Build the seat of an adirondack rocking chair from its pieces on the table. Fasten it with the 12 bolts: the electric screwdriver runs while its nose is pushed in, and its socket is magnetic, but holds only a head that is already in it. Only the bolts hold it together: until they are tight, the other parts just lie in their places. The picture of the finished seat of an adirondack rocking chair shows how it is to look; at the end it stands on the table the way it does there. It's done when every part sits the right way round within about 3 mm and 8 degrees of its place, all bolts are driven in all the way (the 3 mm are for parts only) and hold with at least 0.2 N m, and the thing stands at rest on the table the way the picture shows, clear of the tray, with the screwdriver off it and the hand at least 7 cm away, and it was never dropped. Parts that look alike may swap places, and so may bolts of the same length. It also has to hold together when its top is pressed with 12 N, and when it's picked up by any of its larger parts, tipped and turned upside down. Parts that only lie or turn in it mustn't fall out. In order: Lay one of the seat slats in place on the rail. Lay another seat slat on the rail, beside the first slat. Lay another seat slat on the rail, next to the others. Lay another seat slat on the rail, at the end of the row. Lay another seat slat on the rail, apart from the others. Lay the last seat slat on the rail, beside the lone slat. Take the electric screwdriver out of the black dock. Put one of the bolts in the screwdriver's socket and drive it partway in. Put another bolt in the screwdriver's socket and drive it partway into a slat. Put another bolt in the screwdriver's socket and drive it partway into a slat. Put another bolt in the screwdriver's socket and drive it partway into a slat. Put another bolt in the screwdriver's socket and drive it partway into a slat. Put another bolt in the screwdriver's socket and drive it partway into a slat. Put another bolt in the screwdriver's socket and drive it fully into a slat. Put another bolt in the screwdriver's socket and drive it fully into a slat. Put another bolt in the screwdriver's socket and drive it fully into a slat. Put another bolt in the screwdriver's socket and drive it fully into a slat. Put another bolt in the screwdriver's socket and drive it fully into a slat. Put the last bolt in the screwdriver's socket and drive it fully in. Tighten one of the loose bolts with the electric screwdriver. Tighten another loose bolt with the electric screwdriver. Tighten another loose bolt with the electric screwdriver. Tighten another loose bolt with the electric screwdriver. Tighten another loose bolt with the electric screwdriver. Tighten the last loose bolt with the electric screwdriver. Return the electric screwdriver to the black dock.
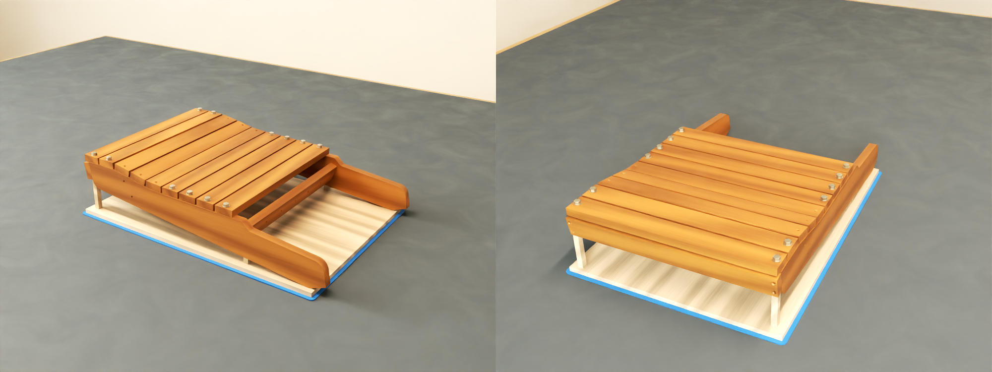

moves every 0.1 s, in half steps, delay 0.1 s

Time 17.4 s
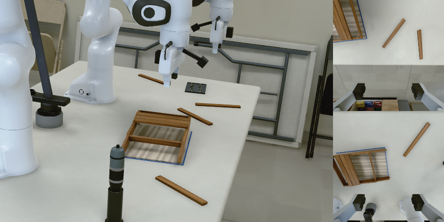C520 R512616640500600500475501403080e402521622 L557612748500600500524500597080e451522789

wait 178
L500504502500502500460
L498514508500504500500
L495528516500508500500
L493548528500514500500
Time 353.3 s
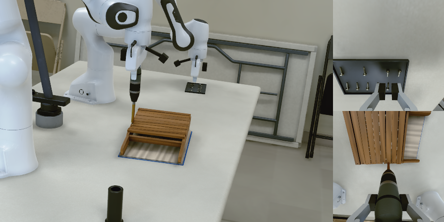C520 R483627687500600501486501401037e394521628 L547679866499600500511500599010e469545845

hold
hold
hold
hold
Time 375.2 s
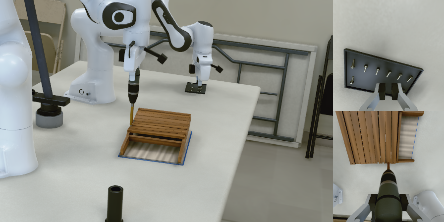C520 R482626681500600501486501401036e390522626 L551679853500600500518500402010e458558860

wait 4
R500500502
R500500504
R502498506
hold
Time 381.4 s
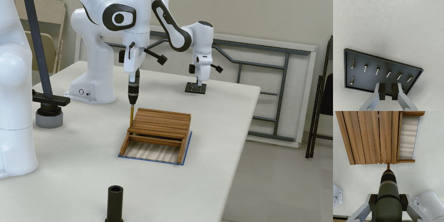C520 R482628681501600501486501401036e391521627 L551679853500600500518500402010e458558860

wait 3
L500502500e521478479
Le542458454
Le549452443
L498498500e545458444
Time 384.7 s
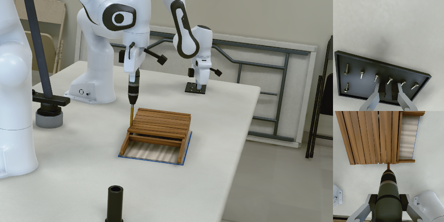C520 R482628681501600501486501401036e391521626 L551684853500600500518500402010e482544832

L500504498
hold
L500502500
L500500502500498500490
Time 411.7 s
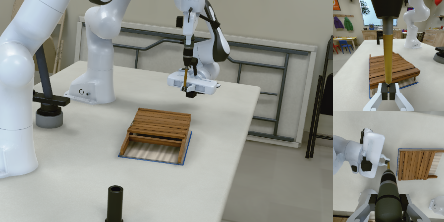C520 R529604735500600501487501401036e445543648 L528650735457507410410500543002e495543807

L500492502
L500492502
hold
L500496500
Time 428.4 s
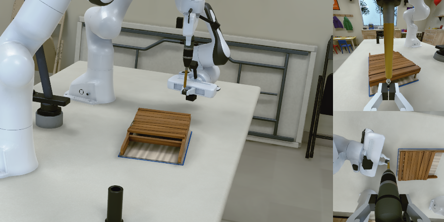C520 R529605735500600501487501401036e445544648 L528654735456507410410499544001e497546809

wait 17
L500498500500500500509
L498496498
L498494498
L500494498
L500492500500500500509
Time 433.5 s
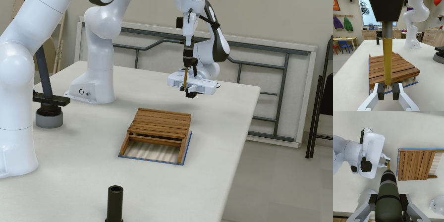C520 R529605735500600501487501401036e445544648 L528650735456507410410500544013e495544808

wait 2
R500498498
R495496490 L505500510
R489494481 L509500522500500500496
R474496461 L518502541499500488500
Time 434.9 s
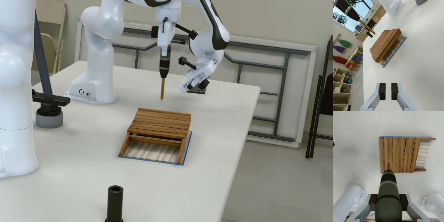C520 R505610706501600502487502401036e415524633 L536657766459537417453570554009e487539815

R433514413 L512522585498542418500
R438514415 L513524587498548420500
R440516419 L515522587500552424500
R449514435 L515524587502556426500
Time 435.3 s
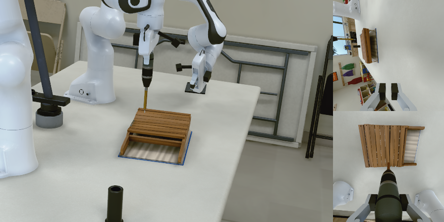C520 R491614687501600502487502401036e394521628 L539662785464559427521581555009e483537817

R461510450 L517526587504560430500
R476512471 L515524589505564434500
R487514487 L513522589507568436500
R494512498 L513522587509570439500
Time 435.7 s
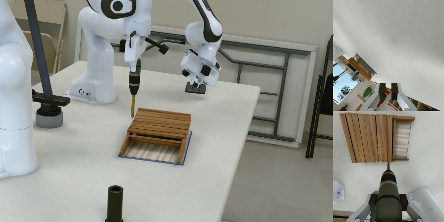C520 R482618676501600501486501401036e382522625 L542667805472577443579552531009e480536819

R500506502 L514522585509572445500
R500504502 L517522587511576449500
L517522589516578453500
L517522589518580457500e495510528
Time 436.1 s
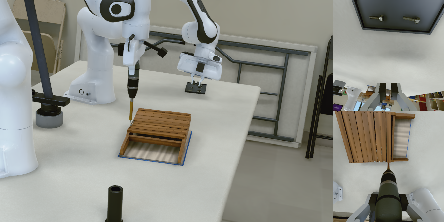C520 R481620675501600501486501401036e383522625 L545672824481590461597512481009e478537823

L517522589518582461500
L515522587518582467500
L514522583521580471500
L512520573521570479500
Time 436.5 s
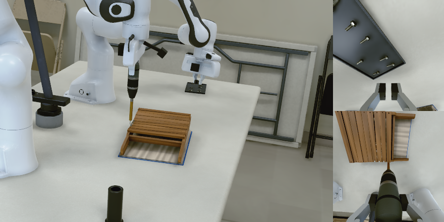C520 R481620675501600501486501401036e383522625 L549676843491598482568493427009e478539829

L509516560517556485500
L508510542513538489500
L505508526510524493500
L505504514506514496500
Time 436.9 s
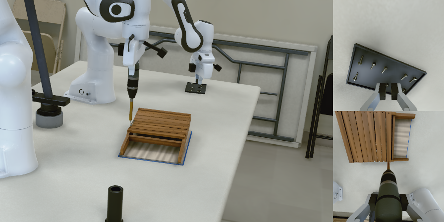C520 R481620675501600501486501401036e383522625 L551679857499600497530497405009e478543834

L502502508504508498500
L500500504502504500500
hold
L500500500
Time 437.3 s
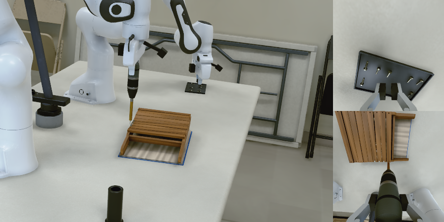C520 R481620675501600501486501401036e383522625 L551680859500600500522500402009e479543834

hold
hold
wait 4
R500504500
R498510500
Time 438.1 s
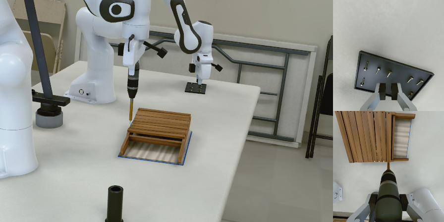C520 R481620675501600501486501401036e383522625 L551680859500600500522500402009e479543834

R496514498
R498510498
R498508500
R500506500
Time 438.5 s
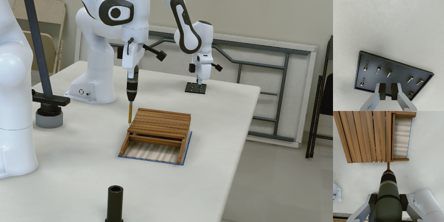C520 R481623675501600501486501401036e384522625 L551680859500600500522500402009e479543834

R500506500
R500504500
hold
hold
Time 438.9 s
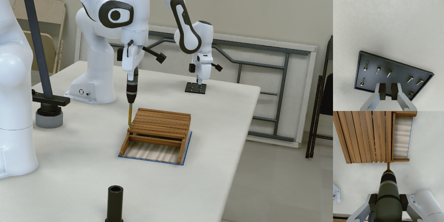C520 R481625675501600501486501401036e385522626 L551680859500600500522500402009e479543834

hold
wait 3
R500500500
hold
R502502500
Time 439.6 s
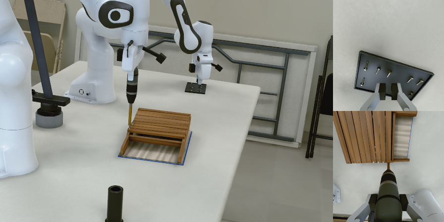C520 R481625675501600501486501401036e385522626 L551680859500600500522500402009e479543834

R502502500
R502502498
R500502498
R500502500
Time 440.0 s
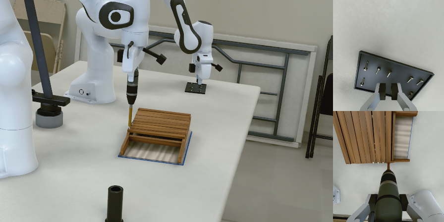C520 R481626675500600501486501401036e385522626 L551680859500600500522500402009e479543834

R500502500
R500502500
hold
hold
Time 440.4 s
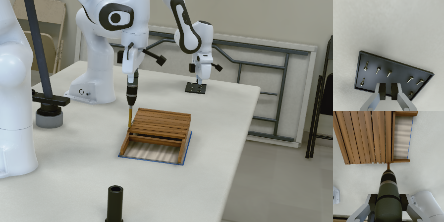C520 R481627675501600501486501401036e386522626 L551680859500600500522500402009e479543834

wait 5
R500498504
R502498506
R502498506
R500498504
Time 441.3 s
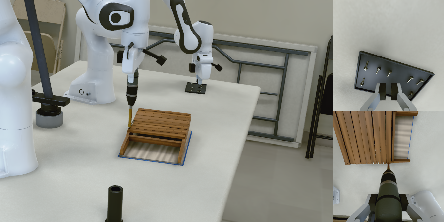C520 R481627676500600500486500401036e386522626 L551680859500600500522500402009e479543834

hold
R500498500
R500498498
R500500498
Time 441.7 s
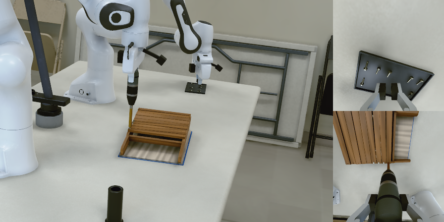C520 R481627676501600500486500401036e386522626 L551680859500600500522500402009e479543834

R500498498
hold
R500498500
hold
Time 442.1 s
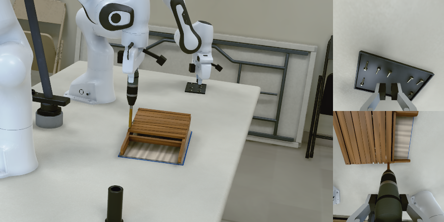C520 R481627675501600501486501401036e386522626 L551680859500600500522500402009e479543834

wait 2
R500500500
R502504500
R500506500
R500508498
hold
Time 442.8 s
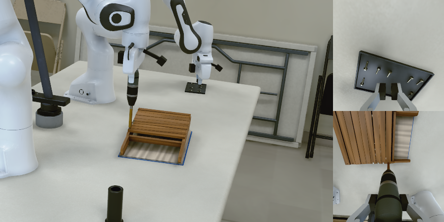C520 R481627675500600500486501401036e387522626 L551680859500600500522500402009e479543834

hold
hold
hold
hold
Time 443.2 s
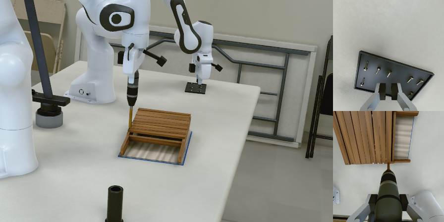C520 R481627675500600501486501401036e387522626 L551680859500600500522500402009e479543834

hold
hold
hold
hold
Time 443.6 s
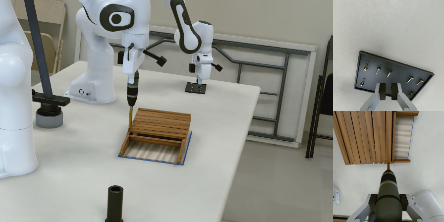C520 R481627675500600501486501401036e387522626 L551680859500600500522500402009e479543834

hold
hold
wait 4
R498500500
hold
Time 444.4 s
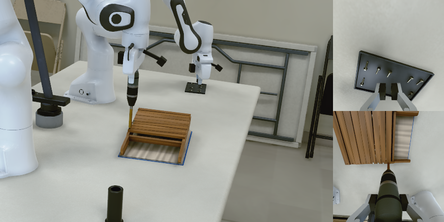C520 R481627675500600501486501401036e387522626 L551680859500600500522500402009e479543834

hold
hold
hold
hold
hold
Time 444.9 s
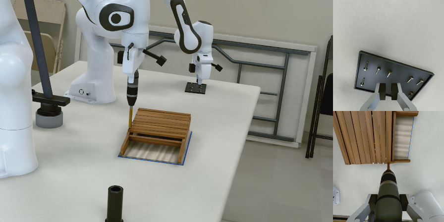C520 R481627675501600501486501401036e386522626 L551680859500600500522500402009e479543834

hold
hold
hold
hold
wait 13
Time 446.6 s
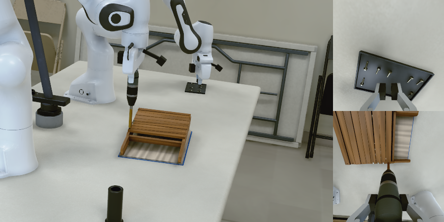C520 R481627675501600501486501401036e386522626 L551680859500600500522500402009e479543834

hold
hold
hold
hold
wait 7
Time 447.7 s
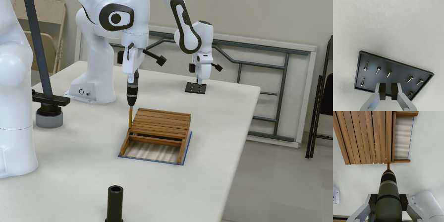C520 R481627675501600501486501401036e386522626 L551680859500600500522500402009e479543834

hold
hold
hold
hold
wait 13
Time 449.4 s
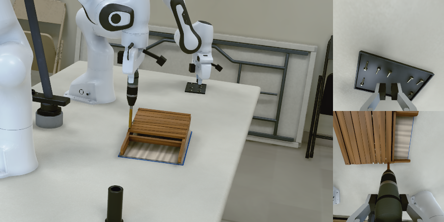C520 R481627675501600501486501401036e386522626 L551680859500600500522500402009e479543834

hold
hold
hold
hold
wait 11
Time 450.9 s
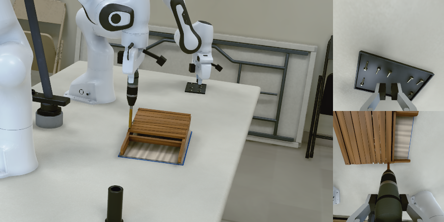C520 R481627675501600501486501401036e386522626 L551680859500600500522500402009e479543834

hold
hold
hold
hold
hold
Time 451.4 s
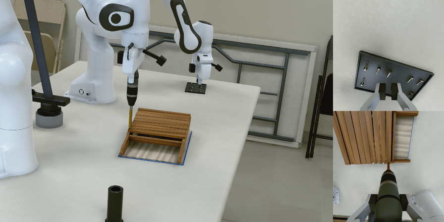C520 R481627675501600501486501401036e386522626 L551680859500600500522500402009e479543834

hold
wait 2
L500504500500514500500
L500510500500532500500
L498516502500540500500
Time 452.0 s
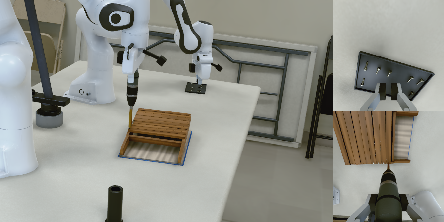C520 R481627675501600501486501401036e386522626 L551680859500600500518500402009e479543835

L498520502500540498500
L500518502500528498500
L500514500500512500500
L500508500
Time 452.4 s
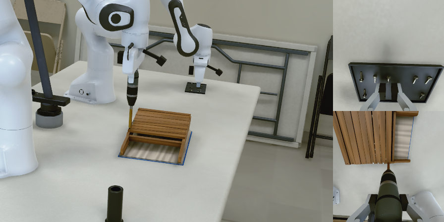C520 R481627675501600501486501401036e386522626 L551684859501600500490500400009e479546838

L500506500
hold
L500502500500500500491
hold
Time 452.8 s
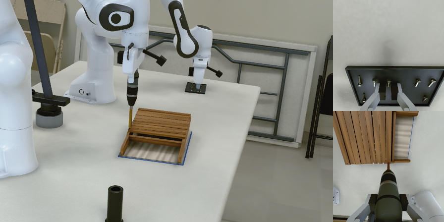C520 R481627675501600501486501401036e386522626 L551685859500600500490500401009e480547839

hold
hold
hold
hold
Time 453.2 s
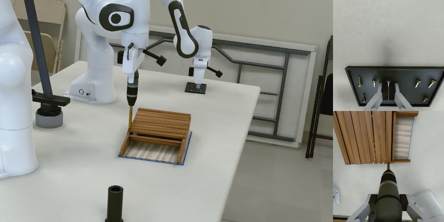C520 R481627675501600501486501401036e386522626 L551685859501600500489500401001e480547839

hold
hold
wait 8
L500496500
L500486500
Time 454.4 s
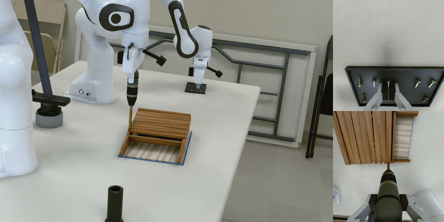C520 R481627675501600501486501401036e386522626 L551685859501600500489500401001e480547839

L498474492500492500500
L495464474500472500500
L494464452500450500500
L490474432498430502500
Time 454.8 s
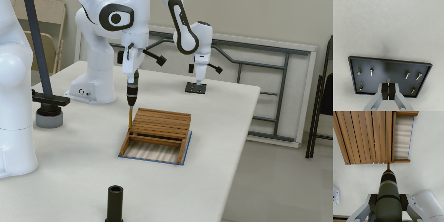C520 R481627675501600501486501401036e386522626 L550679855501600500505500400001e478543835

L486484419498418502500
L484488415500416502500
L486486415500416502500
L484486415498414504500
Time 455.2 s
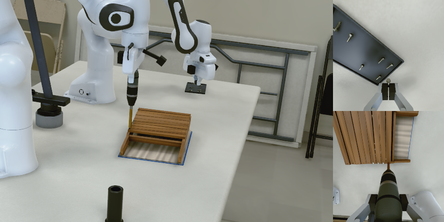C520 R481627675501600501486501401036e386522626 L547675838500600499562499422001e478536823

L483484413498414504500
L483482411496416506500
L485482411494416508500
L487484413495416510500
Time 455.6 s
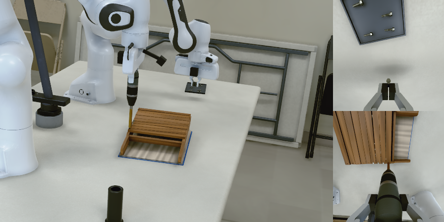C520 R481627675501600501486501401036e386522626 L544672819498600496597501477001e476531811

L487486413495416512500
L486484415493416514500
R500496500 L484484415489416517500
R500486500 L486484419487418521500
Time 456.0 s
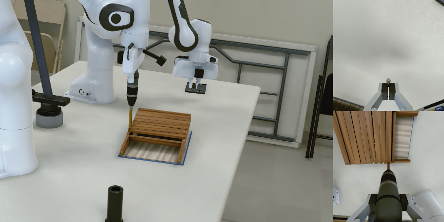C520 R481627675501600501486501401036e386522626 L540668800494599489591510541001e472528802

R506472506 L488484419487420527500
R519458525 L488482419486422531500
R534458546 L488482419482424535500
R549466566 L486484421480428541500
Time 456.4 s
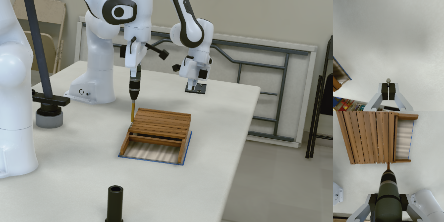C520 R484621679501600501486501401036e386522626 L537665782486595472546531583001e470527797

R560472577 L486484423476432547500
R562476579 L484484425475438553500
R560474579 L486484427471444560500
R560472577 L488484431469448566500
